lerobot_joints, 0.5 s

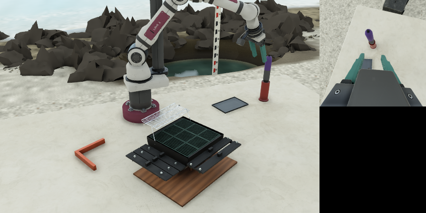R joints -69 31 79 9 63 -62, 109 522 248, -22 41 -89, 96 23 -13, 50. Camera 1349 -300 773, -85 24 -47, 29 96 -3
{"j1.pos": -69.0, "j2.pos": 30.8, "j3.pos": 79.4, "j4.pos": 8.7, "j5.pos": 62.9, "j6.pos": -62.4, "grip.pos": 62}

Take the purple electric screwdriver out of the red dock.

{"j1.pos": -71.1, "j2.pos": 37.4, "j3.pos": 70.9, "j4.pos": 9.5, "j5.pos": 65.2, "j6.pos": -75.9, "grip.pos": 62}
